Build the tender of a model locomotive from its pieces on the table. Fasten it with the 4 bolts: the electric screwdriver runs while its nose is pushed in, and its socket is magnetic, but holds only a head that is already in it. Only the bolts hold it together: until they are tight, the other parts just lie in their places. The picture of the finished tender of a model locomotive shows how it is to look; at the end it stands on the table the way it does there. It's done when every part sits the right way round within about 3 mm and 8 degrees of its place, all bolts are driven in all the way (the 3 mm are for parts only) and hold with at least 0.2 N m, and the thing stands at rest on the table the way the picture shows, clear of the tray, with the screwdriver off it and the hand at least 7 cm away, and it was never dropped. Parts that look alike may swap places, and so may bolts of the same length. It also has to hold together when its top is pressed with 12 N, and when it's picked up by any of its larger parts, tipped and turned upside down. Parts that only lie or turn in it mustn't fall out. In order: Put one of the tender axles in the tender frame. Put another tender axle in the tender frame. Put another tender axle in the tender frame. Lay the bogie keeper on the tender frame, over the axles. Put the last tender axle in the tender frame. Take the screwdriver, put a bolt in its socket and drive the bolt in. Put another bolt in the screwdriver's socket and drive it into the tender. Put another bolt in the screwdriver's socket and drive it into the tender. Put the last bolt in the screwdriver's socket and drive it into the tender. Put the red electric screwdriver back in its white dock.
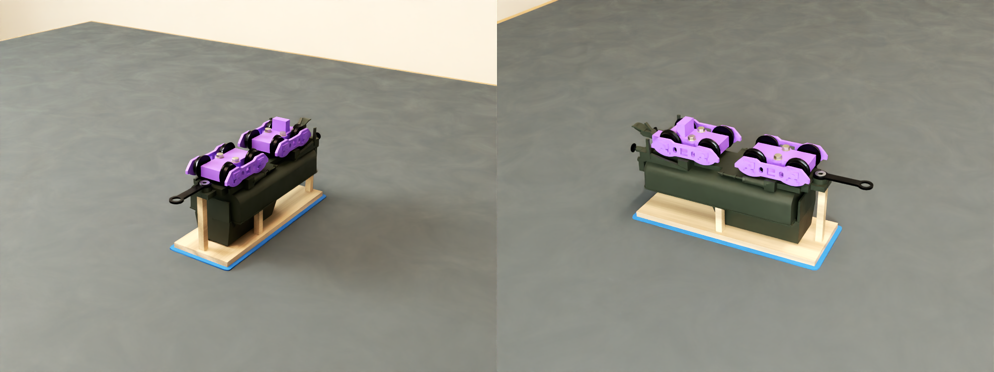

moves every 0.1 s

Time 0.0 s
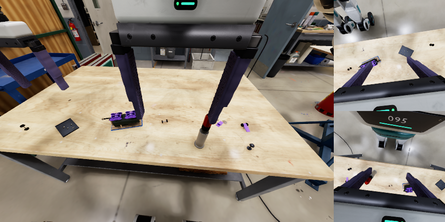C544 R504542289500600500400500507128e571509291 L396554332500600500400500507128e383495259 E505544

hold
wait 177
R500497500 L500497500
R500491500e500491500 L500491500e500491500
R500483500e500482500 L500483500e500482500
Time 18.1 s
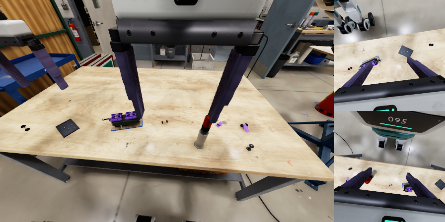C544 R504542289500600500400500507128e571509291 L396553332500600500400500507128e383495259 E505544

R500477500e501476501 L500477500e499475500
R500473500e500472501 L500473500e499472500
R500470500e500469501 L500470500e499468500
R500469500e500468502 L500469500e498466500
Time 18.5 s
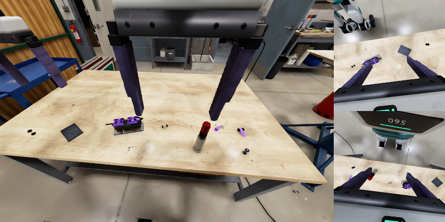C544 R504540289500600500400500507128e571508290 L396551332500600500400500507128e384495259 E505544

R500469500e501468503 L500469500e496466501
R500472500e501470505 L500472500e494468501
R500478500e501474506 L500477500e492471502
R500484500e502480507 L500484500e491477502
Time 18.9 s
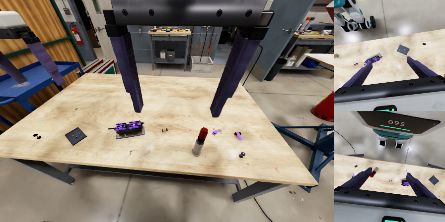C544 R504538289500600500400500507128e571505290 L396549332500600500400500507128e385492258 E505544

R500491500e502488507 L500492500e491485502
hold
hold
hold
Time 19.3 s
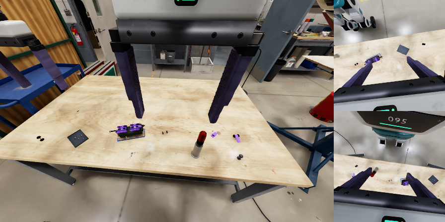C544 R504542289500600500400500507128e571508291 L396553332500600500400500507128e383495259 E505544

R500499500
hold
hold
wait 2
R499500500 L498499499 B500500505
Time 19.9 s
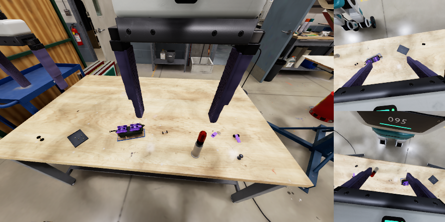C544 R504541289500600500400500507128e571508291 L396553332500600500400500507128e384495259 E505544

R496500500500499500500 L494500496500499500500 B500500514
R492500500500497500500 L489500491500497500500 B500500523
R490500500500496500500 L485500487500496500500 B500500532
R490499500500496500500 L484500485500496500500 B500500540
